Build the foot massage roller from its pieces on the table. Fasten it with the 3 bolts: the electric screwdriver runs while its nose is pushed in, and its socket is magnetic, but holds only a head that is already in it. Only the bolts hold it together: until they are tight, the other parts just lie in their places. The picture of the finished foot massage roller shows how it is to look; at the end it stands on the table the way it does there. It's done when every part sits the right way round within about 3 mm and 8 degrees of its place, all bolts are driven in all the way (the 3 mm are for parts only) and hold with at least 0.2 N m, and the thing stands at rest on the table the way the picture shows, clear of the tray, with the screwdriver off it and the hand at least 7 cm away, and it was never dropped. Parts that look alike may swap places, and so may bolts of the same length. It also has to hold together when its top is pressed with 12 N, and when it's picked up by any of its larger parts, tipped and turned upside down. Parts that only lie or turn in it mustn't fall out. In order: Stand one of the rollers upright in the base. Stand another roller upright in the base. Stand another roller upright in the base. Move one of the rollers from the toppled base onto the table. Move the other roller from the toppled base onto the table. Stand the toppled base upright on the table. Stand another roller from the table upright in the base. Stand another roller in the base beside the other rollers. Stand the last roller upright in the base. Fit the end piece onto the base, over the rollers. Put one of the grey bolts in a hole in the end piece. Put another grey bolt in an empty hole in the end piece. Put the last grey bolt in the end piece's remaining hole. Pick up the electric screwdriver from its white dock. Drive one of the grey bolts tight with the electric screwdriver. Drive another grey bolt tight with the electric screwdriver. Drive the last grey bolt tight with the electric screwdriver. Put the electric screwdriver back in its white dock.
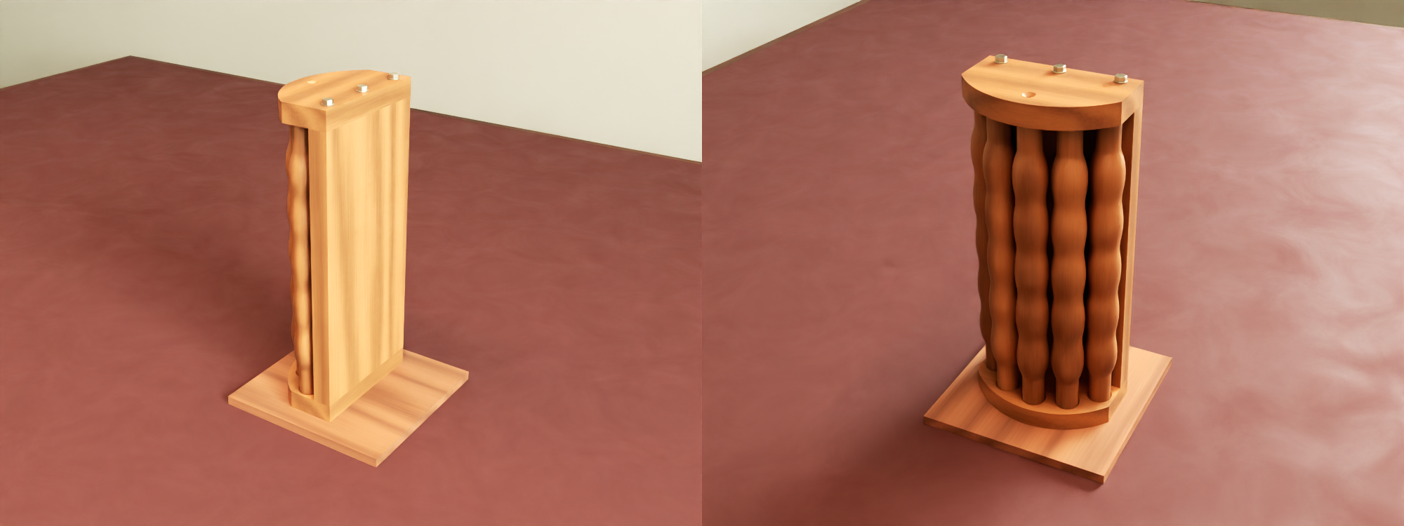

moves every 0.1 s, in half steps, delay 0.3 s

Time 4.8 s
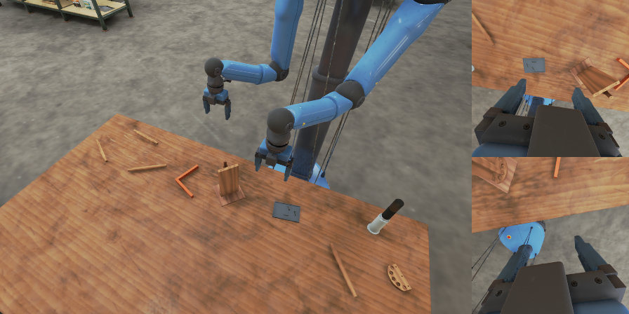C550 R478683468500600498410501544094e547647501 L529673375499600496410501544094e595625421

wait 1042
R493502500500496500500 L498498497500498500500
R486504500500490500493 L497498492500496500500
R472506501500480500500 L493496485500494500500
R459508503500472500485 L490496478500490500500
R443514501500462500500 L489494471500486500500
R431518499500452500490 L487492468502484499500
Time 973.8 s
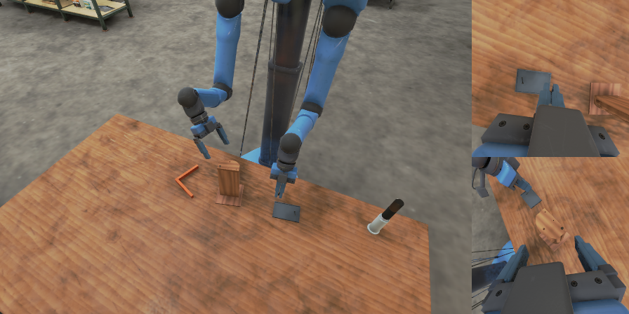C550 R480682411544580460432500426094e482672499 L538711377484590460406499534006e584676467

L435432517472546530500
L436436519474544533500
L436440519477544534500
L437446521479546535500
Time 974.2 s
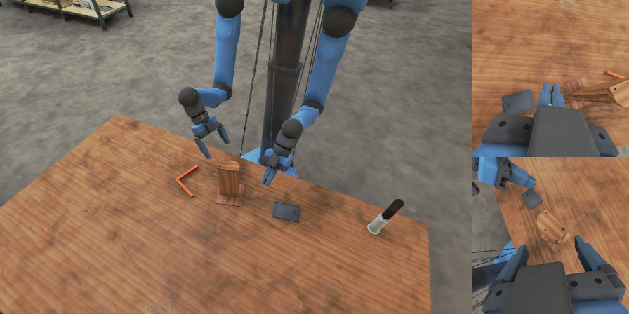C550 R481682411545580460432501426094e482672499 L523694380455574451425498566006e587677473

L440454524481546538500
L439466527487544539500
L441474530490544540500
L445488533495544537500
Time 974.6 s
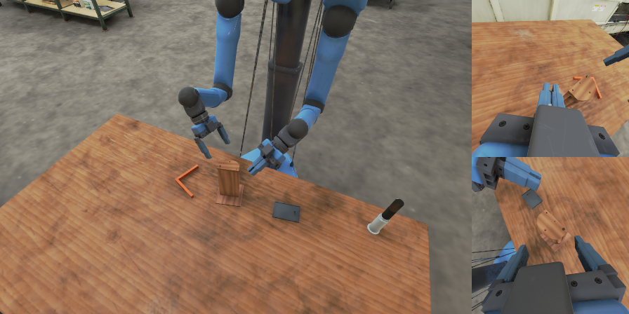C550 R481681411545580460432501426094e482672499 L507680386420548464457496590006e588677474

L448500531497540533500
L456510528501534528500
L466516524503528519500
L476516518501518513500
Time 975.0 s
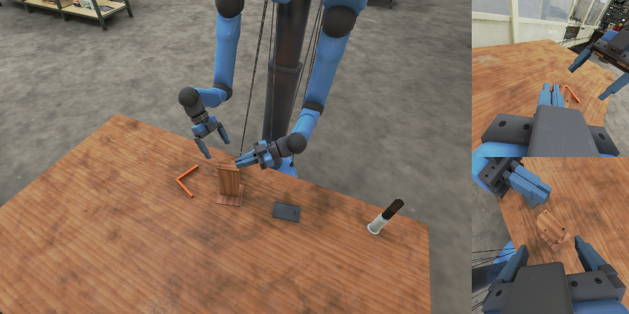C550 R481681411545580460432501426094e482672499 L495678393403524492490493599006e585676468

L486512511502510506500
L494504506501504502500
L499500503500502500500
hold
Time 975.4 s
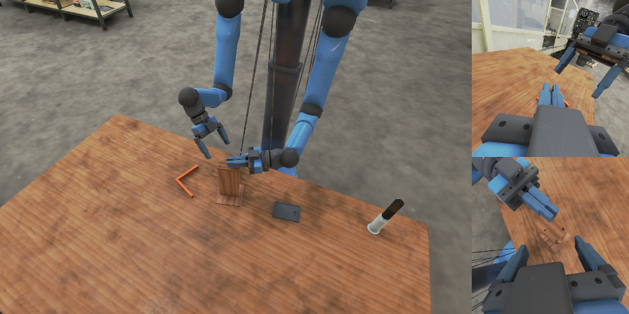C550 R481682411545580460432501426094e482672499 L489682397401513507506491599006e583675463

hold
hold
hold
L500500500
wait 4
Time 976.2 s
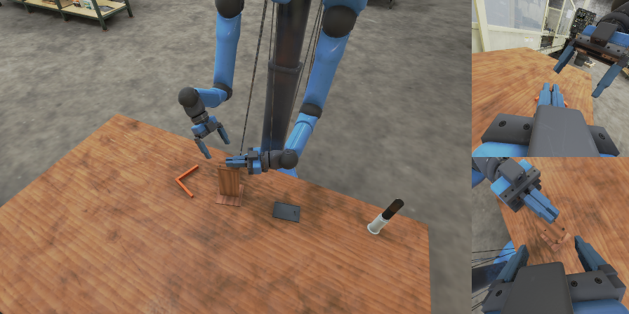C550 R481682411545580460432501426094e482672499 L488682398401513508507491599006e582675463

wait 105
L502502499501500502500
L503504498502500503500
L502506496505500504500
L502508496506500506500
L502508496505500504500
L502506499
